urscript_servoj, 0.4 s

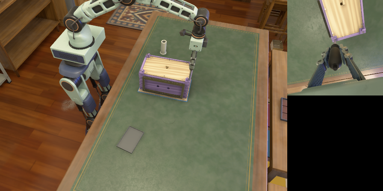R joints -2 52 2 56 -2 72 2, 676 32 1062, 0 0 -100, -2 100 0, 30. Torso joints 447. Base. Camera 738 -1001 2000, -20 60 -77, 95 31 -1
servoj([-0.0341, 0.9050, 0.0322, 0.9801, -0.0276, 1.2566, 0.0390])
rq_move(200)
set_torso([0.447])
set_base([0.000, 0.000, 0.0000])

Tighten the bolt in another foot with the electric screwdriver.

servoj([-0.0326, 0.9145, 0.0331, 0.9793, -0.0259, 1.2519, 0.0378])
rq_move(255)
